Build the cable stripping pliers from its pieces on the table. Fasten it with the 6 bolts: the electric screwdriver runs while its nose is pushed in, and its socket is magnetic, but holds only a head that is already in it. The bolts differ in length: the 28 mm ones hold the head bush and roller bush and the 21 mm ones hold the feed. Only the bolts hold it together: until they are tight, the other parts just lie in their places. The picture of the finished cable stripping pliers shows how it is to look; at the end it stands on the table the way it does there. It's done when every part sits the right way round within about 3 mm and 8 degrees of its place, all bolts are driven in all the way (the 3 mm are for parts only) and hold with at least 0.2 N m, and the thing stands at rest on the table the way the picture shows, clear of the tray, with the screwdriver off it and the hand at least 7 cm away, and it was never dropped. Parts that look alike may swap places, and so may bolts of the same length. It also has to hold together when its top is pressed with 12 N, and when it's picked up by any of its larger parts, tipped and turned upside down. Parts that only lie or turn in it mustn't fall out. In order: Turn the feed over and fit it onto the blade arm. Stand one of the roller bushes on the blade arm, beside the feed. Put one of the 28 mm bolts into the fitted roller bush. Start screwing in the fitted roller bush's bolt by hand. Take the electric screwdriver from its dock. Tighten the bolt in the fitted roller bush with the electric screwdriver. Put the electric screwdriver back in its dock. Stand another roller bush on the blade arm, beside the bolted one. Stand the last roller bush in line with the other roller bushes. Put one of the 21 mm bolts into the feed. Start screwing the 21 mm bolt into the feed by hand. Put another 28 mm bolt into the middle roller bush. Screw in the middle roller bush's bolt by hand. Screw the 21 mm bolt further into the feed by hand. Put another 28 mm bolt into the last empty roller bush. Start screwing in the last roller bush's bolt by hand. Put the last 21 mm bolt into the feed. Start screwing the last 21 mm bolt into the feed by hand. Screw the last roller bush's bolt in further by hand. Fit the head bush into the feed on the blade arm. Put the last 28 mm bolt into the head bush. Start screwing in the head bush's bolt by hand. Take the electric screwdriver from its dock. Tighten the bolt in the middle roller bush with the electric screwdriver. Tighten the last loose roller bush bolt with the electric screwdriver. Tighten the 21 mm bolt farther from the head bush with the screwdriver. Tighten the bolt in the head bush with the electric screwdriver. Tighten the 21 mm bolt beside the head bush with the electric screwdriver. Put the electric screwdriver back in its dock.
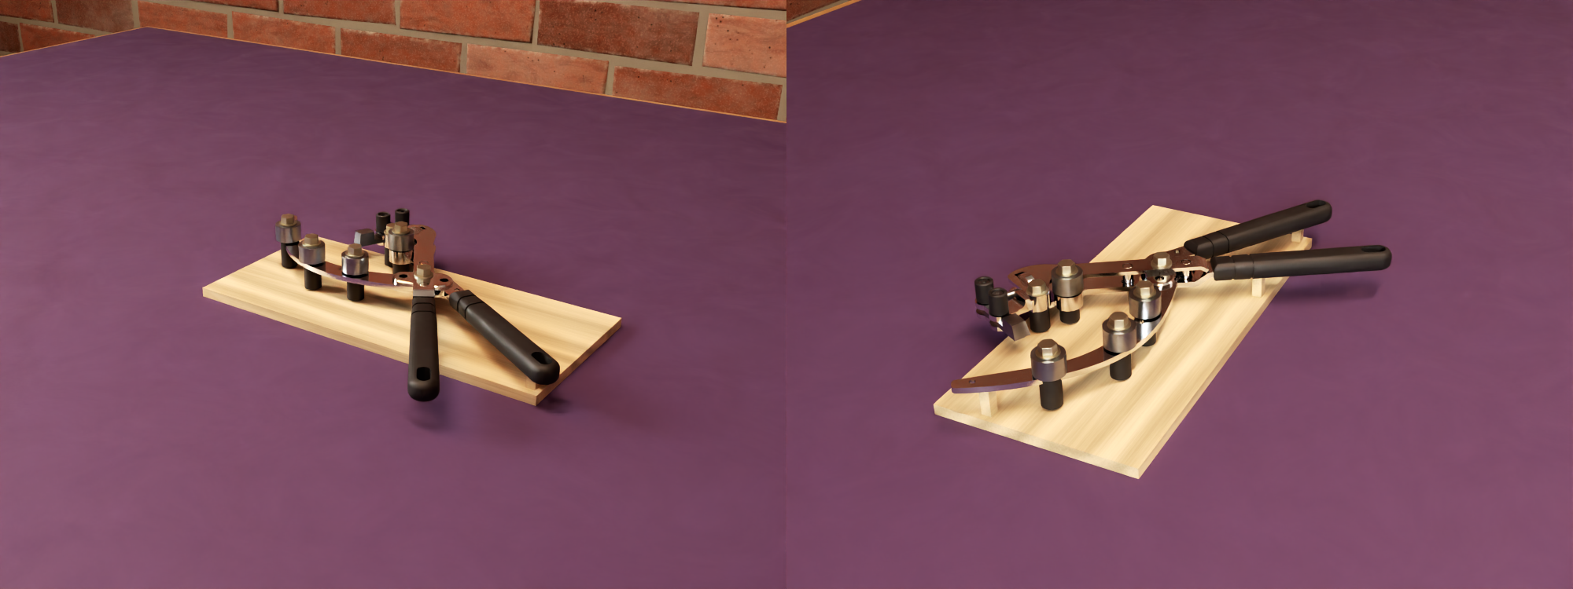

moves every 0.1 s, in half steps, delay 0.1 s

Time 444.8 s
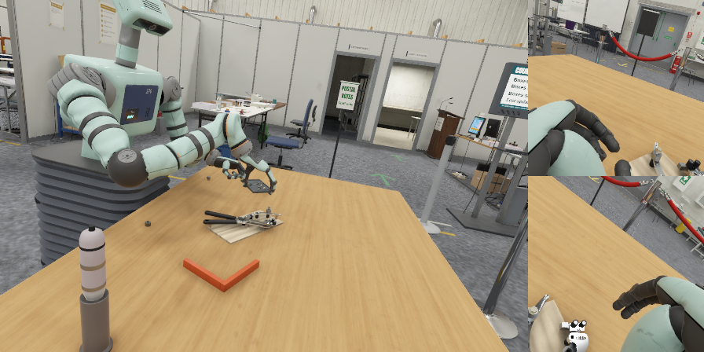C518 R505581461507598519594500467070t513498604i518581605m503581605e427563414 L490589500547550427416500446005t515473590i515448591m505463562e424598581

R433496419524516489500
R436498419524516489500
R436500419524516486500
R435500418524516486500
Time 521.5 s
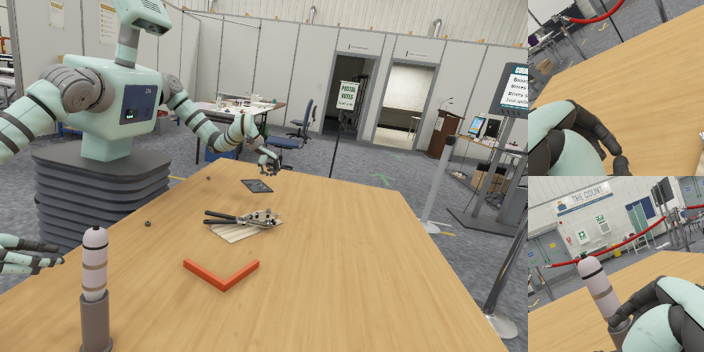C518 R428581352568537563570493429010t513523604i514554604m505536561e342570403 L516585504507597477405500469000t515468590i515453591m506463562e460574567

R494506527479476519500t499492502i498511503
R494506527478476518500i498515504
R493506529478476518500
R494506530478476515500
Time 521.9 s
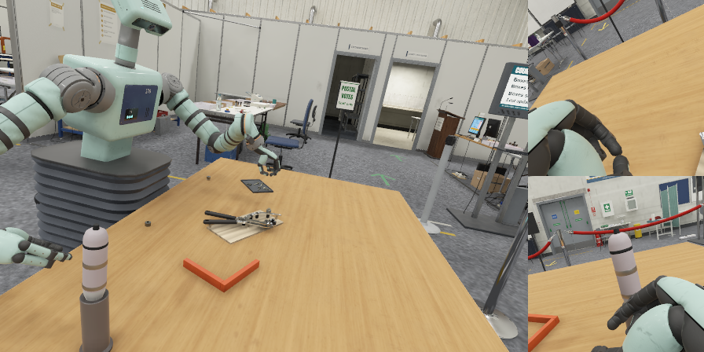C518 R426584358549557567583494445015t513521604i513559605m505536563e341565400 L516585504507597477405500469000t515468590i515453591m506463562e460574567

R497506530476476514500
R497506530476476514500
R495506531476476514500
R495504531475476512500
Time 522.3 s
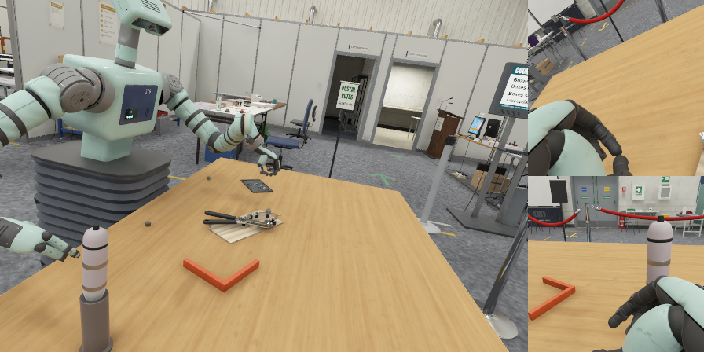C518 R425586364530573562592495462016t513519605i513560605m505536563e340562399 L516585504507597477405500469000t515468590i515453591m506463562e460574567

R494506530474476511500
R494506530475476509500
R495506531473476508500
R497506533472476507500
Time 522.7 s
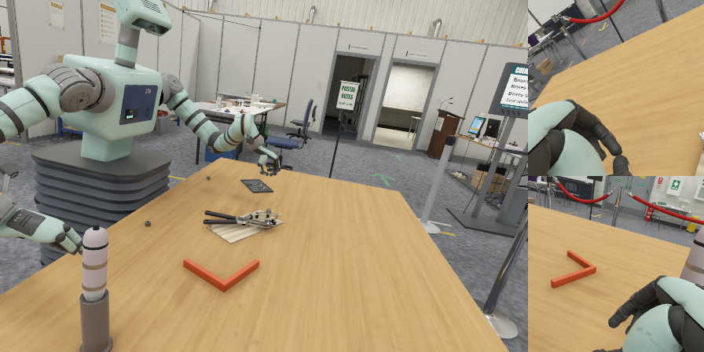C518 R423589370513586550598497480016t513519605i513560605m505536563e338561398 L516585504507597477405500469000t515468590i515453591m506463562e460574566

R494506533473476505500
R491506533475476504500
R493508534473476502500
R493512534473476502500
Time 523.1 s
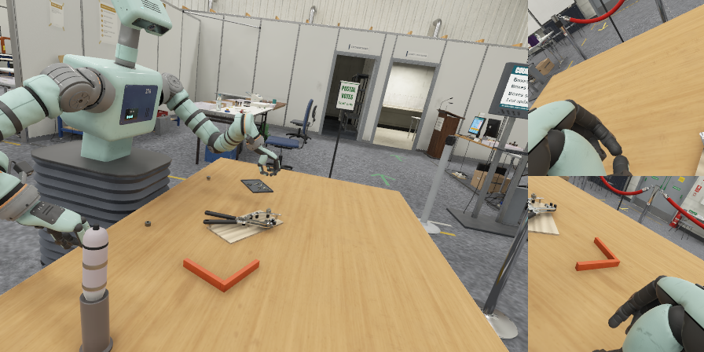C518 R422591376502595532600498499016t513519605i513560605m505536563e336561400 L516585504507597477405500469000t515468590i515453591m506463562e460574566

R493516531473476500500
R493520531473476500500
R493520529474478498500
R494518524479480497500
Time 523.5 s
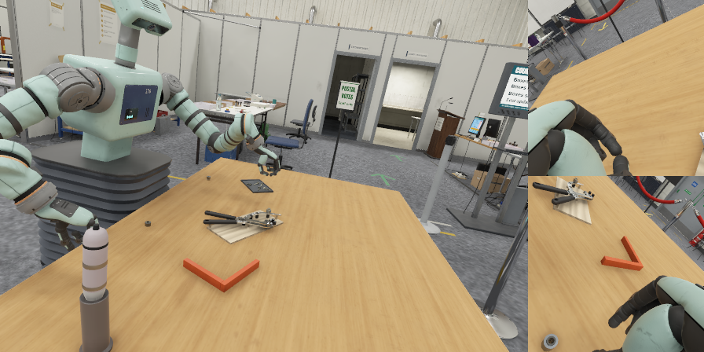C518 R421596382498599511598500518016t513519605i513560605m505536563e333565404 L516585504507597477405500469000t515468590i515453591m506463562e460574566

R495514520484486499500
R496506513492492500500
R497500506
hold
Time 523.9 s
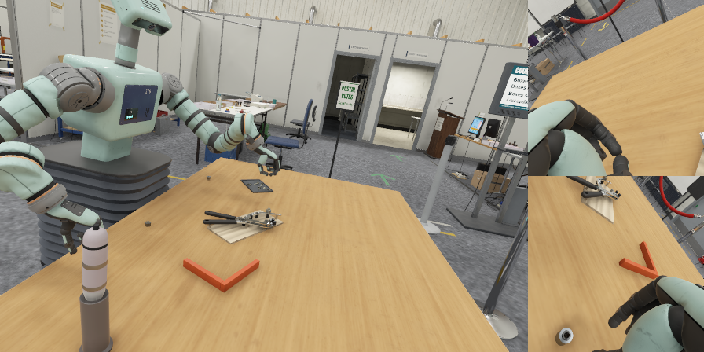C518 R420599385498600500596502527016t513519605i513560605m505536563e332566406 L516585504507597477405500469000t515468590i515453591m506463562e460574566

R497498503
hold
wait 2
R499496501499500499500
hold
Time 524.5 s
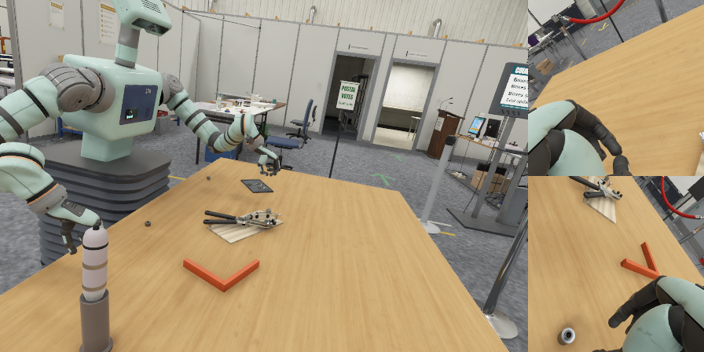C518 R420599385498600500596501527016t513519605i513560605m505536563e332567406 L516585504507597477405500469000t515468590i515453591m506463562e460574566

hold
hold
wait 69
R500498503496500499500
R499502507490500496500
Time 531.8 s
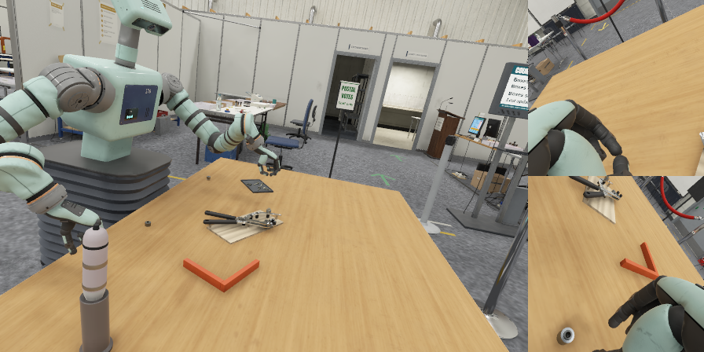C518 R420599385499600500596501526016t513519605i513560605m505536563e332567406 L516585504507597477405500469000t515468590i515453591m506463562e460574566

R498506511480500495500
R496508513471500493500
R496508516466500490500
R496510516466500490500e490546561
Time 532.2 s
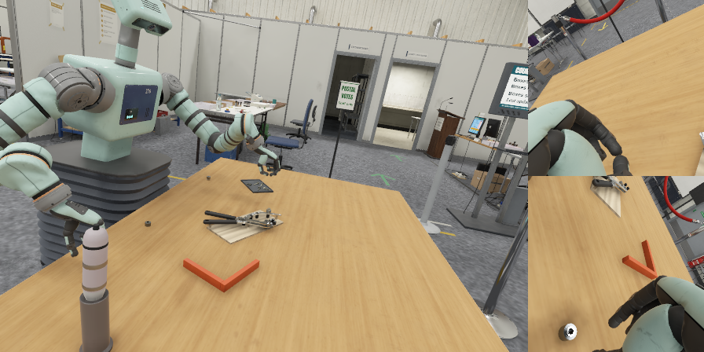C518 R420602387505598479596501526016t513519605i513560605m505536563e329573415 L516585504507597477405500469000t515468590i515453591m506463562e460574566

R496514516466500490500
R496514516466500490500
R496514516466500490500
R496514516466500490500
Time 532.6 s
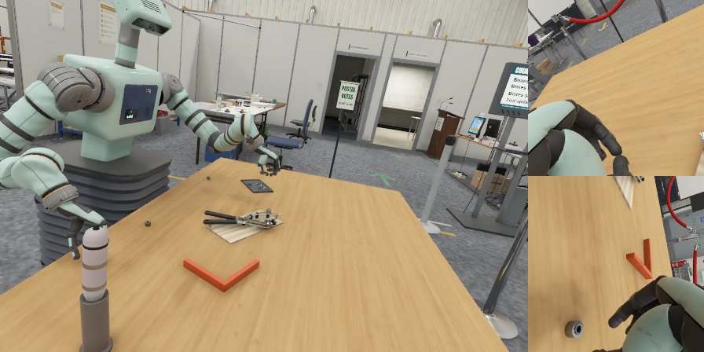C518 R420605390512588454597500526016t513519605i513560605m505536563e327583431 L516585504507597477405500469000t515468590i515453591m506463562e460574566

R495514514466500490500
R496514513467500491500
R498516511473500494500
R496518507483500495500
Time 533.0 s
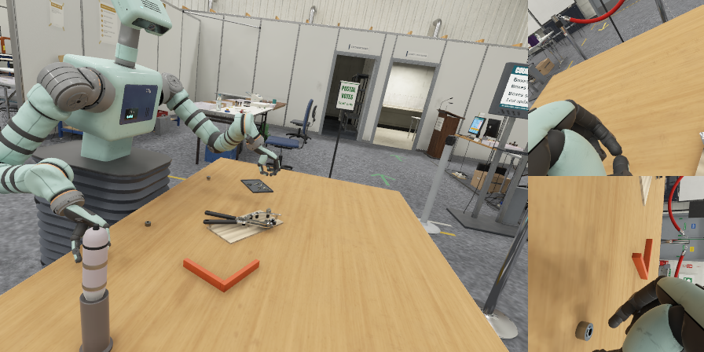C518 R419608391517574435597500526016t513519605i513560605m505536563e327587447 L516585504507597477405500469000t515468590i515453591m506463562e460574566

R497518503491500497500e492496512
R499516501
R497510500
R499504501
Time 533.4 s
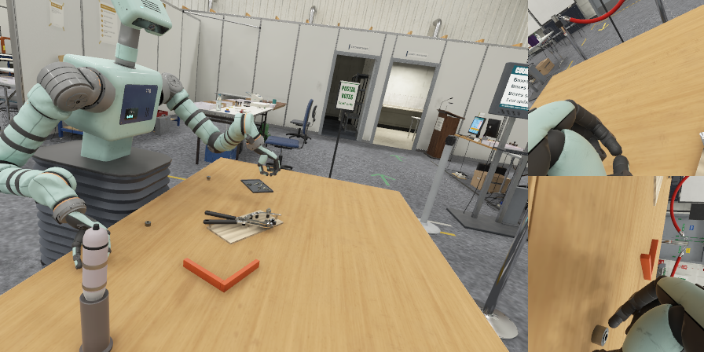C518 R419612392518571432597500526016t513519605i513560605m505536563e326587449 L516585504507597477405500469000t515468590i515453591m506463562e460574566

hold
hold
R499498501
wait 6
Rt500501500
Rt500506500i500495500
hold
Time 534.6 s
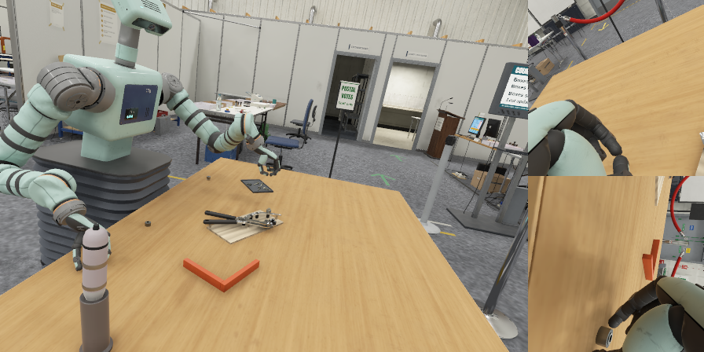C518 R419613392518571432597500526016t513520605i513560605m505536563e326587449 L516585504507597477405500469000t515468590i515453591m506463562e460574566

Rt500505500i500495500
Rt500504500i500495500
Rt500504500i500495500
Rt500504500i500495500
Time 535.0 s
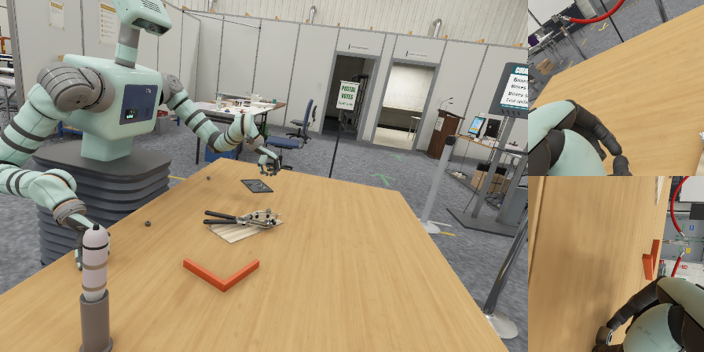C518 R419613392518571432597500526007t513526605i513554605m505536563e326587449 L516585504507597477405500469000t515468590i515453591m506463562e460574566

Rt500501500i500498500
Rt500505498i501494498m500500498
Rm500500497
Rt500508498i501493498
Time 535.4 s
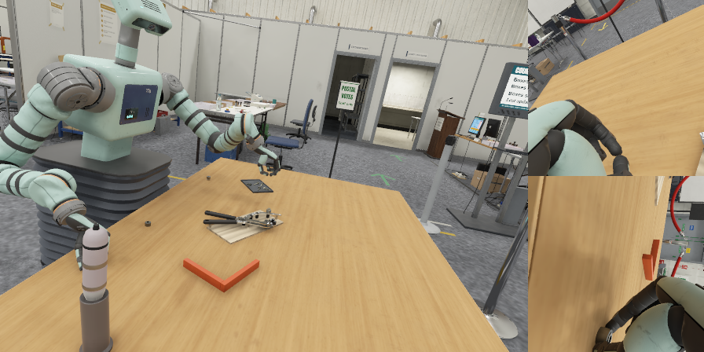C518 R419612392518571432597500526005t513526605i513552606m505537562e326587449 L516585504507597477405500469000t515468590i515453591m506463562e460574566

Rt501508498m500500497
Rt501507499m500500497
hold
Rm500500497
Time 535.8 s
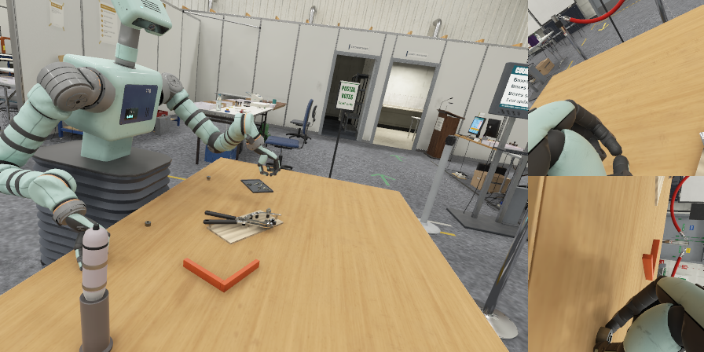C518 R419613392518571432597500526005t513527605i513552606m505537558e326587449 L516585504507597477405500469000t515468590i515453591m506463562e460574566

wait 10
Rt501507498
hold
hold
hold
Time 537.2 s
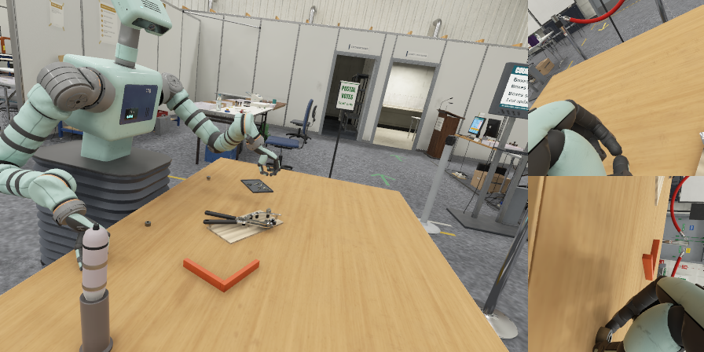C518 R419612392518571432597500526005t513527605i513552606m505537556e326587449 L516585504507597477405500469000t515468590i515453591m506463562e460574566

hold
R499494501
R499492501
R499486501503500500500
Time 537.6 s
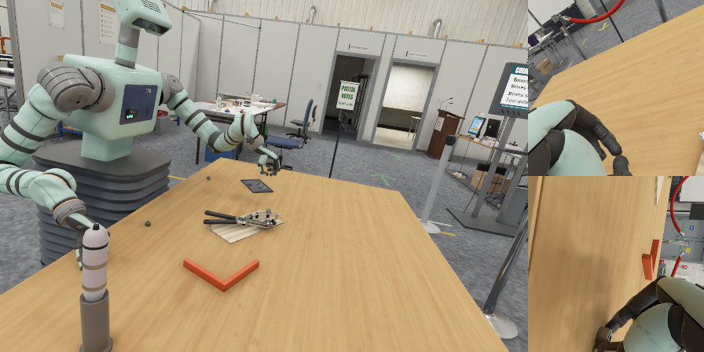C518 R419612392518571432597500526005t513527605i513552606m505537556e326587449 L516585504507597477405500469000t515468590i515453591m506463562e460574566

R499480501507500501500
R500484500516500504500
R500490497526500508500
R501492496533500509500
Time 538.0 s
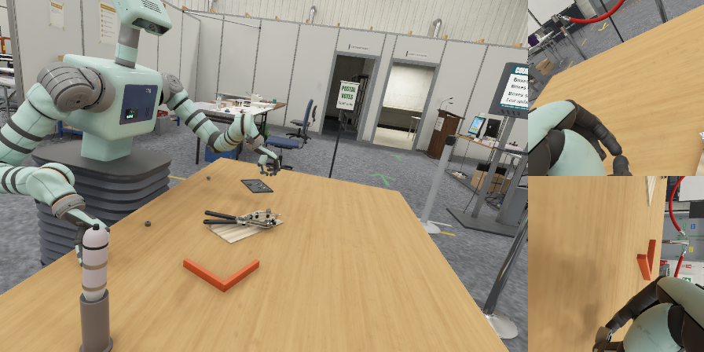C518 R419610391516580441597500526005t513527605i513552606m505537556e325585441 L516585504507597477405500469000t515468590i515453591m506463562e460574566

R501494496537500510500
R501494496536500511500
R500494494534500510500
R501494496536500509500
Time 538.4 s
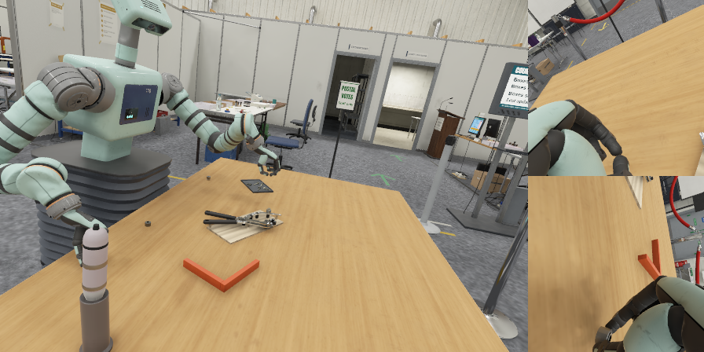C518 R419610391509593465597501526005t513527605i513552606m505537556e327579426 L516585503507597477405500469000t515468590i515453591m506463562e460574566

R500494497536500509500
R500494497534500510500
R501494496534500510500e521474451
R501496496536500509500
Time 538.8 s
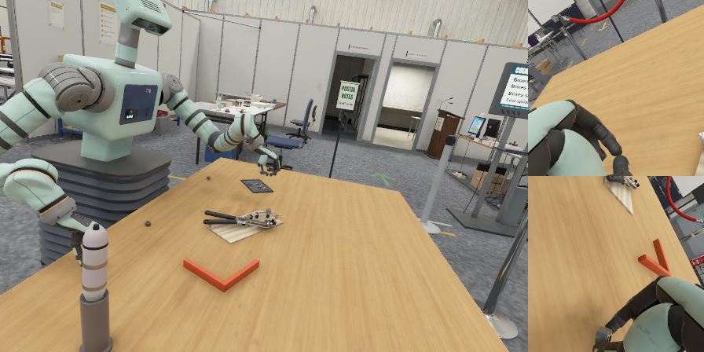C518 R420610390501600492596501526005t513527605i513552606m505537556e330572414 L516585503507597477405500469000t515468590i515453591m506463562e460574567

R501496496536500509500t500507498
R500496497534500510500
R498498496536500511500
R500498497536500511500
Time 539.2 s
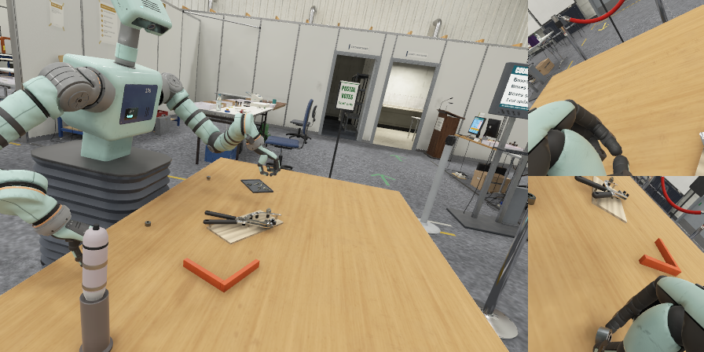C518 R420610390494599516596501526004t513527605i513552606m505537556e333568407 L516585504507597477405500469000t515468590i515453591m506463562e460574567

R500498497534500510500
R501498496534500507500
R501500496536500509500
R501500496534500510500
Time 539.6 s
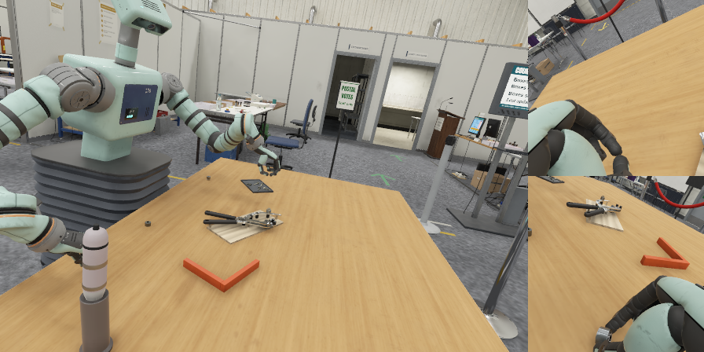C518 R420611390486588546596501527004t513527605i513552606m505537556e341564399 L516585504507597477405500469000t515468590i515453591m506463562e460574567

R501498496534500510500
R500500497532500510500
R499504499526500508500
R499506501517500505500
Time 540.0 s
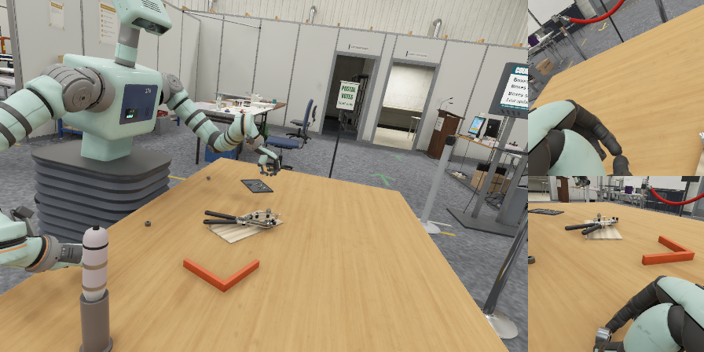C518 R420611389480573565596501527004t513527605i513552606m505537556e349564395 L516585503507597477405500469000t515468590i515453591m506463562e460574567

R500508503
R499506501
R499502501t501506498
R497498503500500500500t500503499i500497499
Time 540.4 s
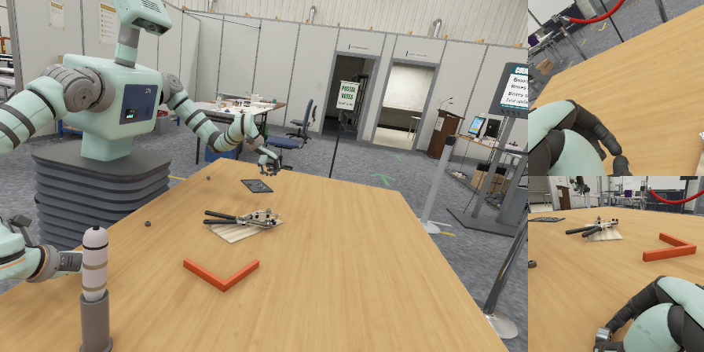C518 R420613389480571568596502527004t513527605i513552606m505537556e351565395 L516585504507597477405500469000t515468590i515453591m506463562e460574567

Rt500499500i500501500
hold
Rt500498500i500502500
Rt500498500i500502500
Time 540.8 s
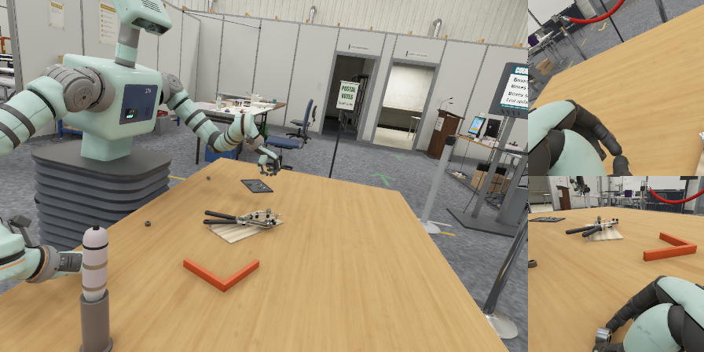C518 R420613389479570568596502527007t512526605i513553606m505537556e351565395 L516585504507597477405500469000t515468590i515453591m506463562e460574567

Rt500497500i500503500
Rt500496500i500504500m500500502
Rm500499503
Rm500498503
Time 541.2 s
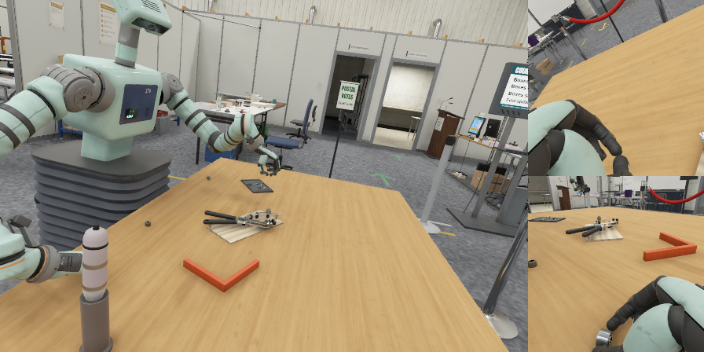C518 R420613389479570568596502527013t512522605i513558606m505536558e351565395 L516585504507597477405500469000t515468590i515453591m506463562e460574567

Rm500499503
Rm500500502
R499494501499500499500
R500494503490500496500m500501502
R497492506479500494500
R496492507470500491500e468506514
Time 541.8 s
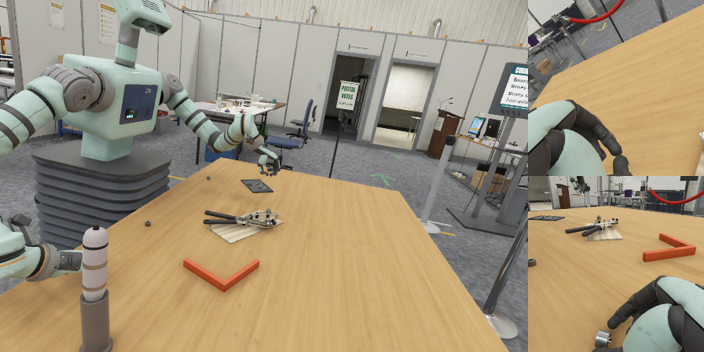C518 R420613389480573566596501527013t512521605i513558606m505536561e350565396 L516585503507597477405500469000t515468590i515453591m506463562e460574567

R496492507466500490500
R496492507466500490500
R497492509466500490500
R497494509466500490500
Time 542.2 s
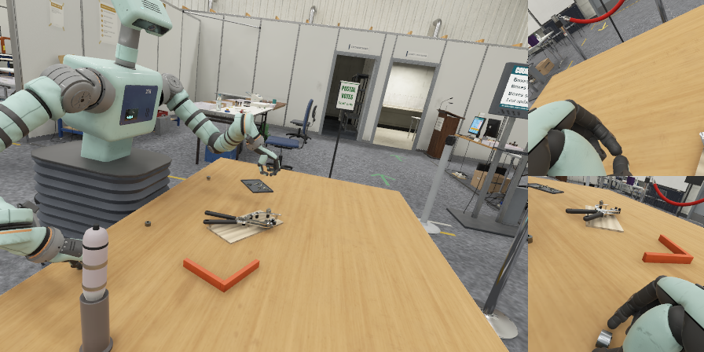C518 R420612390487590542596501527013t512521605i513558606m505536562e340566401 L516585504507597477405500469000t515468590i515453591m506463562e460574566

R497496509464500489500
R497496509464500489500
R497496509466500490500e477520533
R496496507466500490500
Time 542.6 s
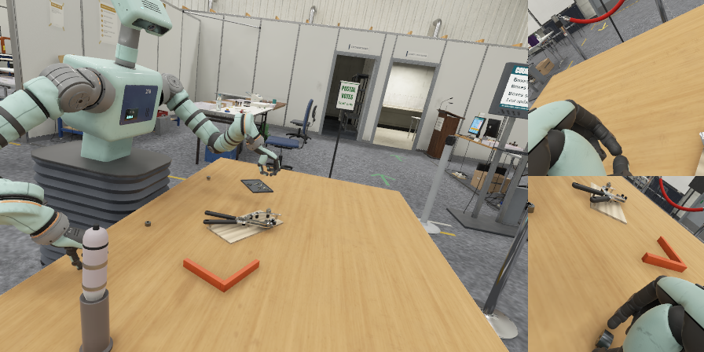C518 R420612390495599516596501527013t512521605i513558606m505536562e333569407 L516585504507597477405500469000t515468590i515453591m506463562e460574566

R496496507464500491500
R497496509464500491500
R497496509464500489500
R497498509464500489500e486534553
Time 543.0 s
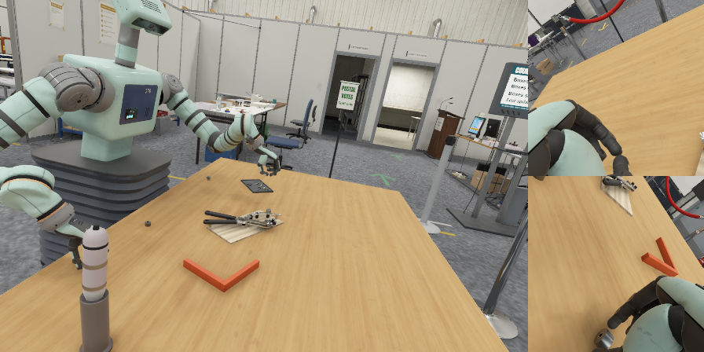C518 R420612391502599489596501526013t512521605i513558606m505536562e328573416 L516585504507597477405500469000t515468590i515453591m506463562e460574566

R497498509466500490500
R497500509466500490500
R496500510464500491500
R496500510464500491500
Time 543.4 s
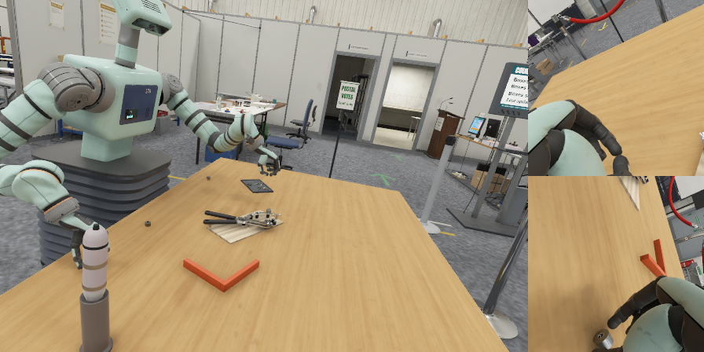C518 R420612391510592463597500526013t512521605i513558606m505536562e326580429 L516585504507597477405500469000t515468590i515453591m506463562e460574566

R497500509464500489500e497530574
R497500506464500489500
R496502507466500490500
R497502506474500492500
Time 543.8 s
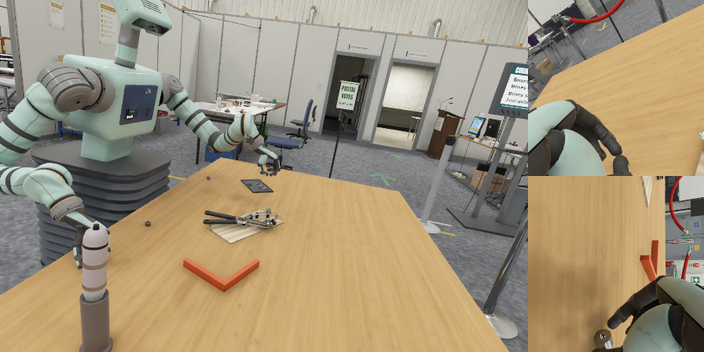C518 R419612392516580442597500526013t512521605i513558606m505536562e325584441 L516585504507597477405500469000t515468590i515453591m506463562e460574566

R499500504487500496500
R499500501494500500500
R499500501497500500500
hold
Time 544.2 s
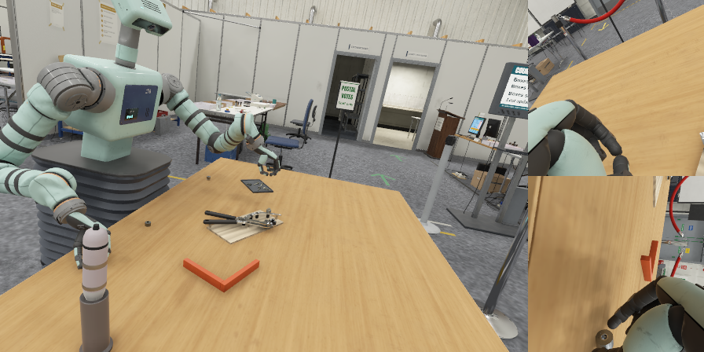C518 R419612392518571432596500526013t512521605i513558606m505536562e324586448 L516585504507597477405500469000t515468590i515453591m506463562e460574566

hold
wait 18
Rt501502500i500497500
Rt500506500i500494500
Ri500494500
